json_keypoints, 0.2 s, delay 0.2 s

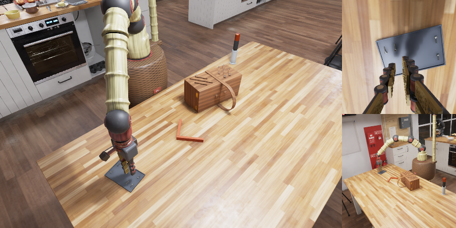R 587 -467 820, -2 1 -100, -100 -5 1, 14. Base. Camera 1090 -685 1587, -55 49 -67, 68 73 -2
{"arm": {"points": [588.5, -467.7, 939.7, 603.5, -465.7, 819.5, 569.9, -467.3, 820.0]}, "base": [0.0, 0.0, 0.000]}

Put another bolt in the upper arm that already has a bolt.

{"arm": {"points": [592.3, -488.0, 913.8, 608.6, -485.6, 793.7, 575.2, -489.8, 793.8]}}
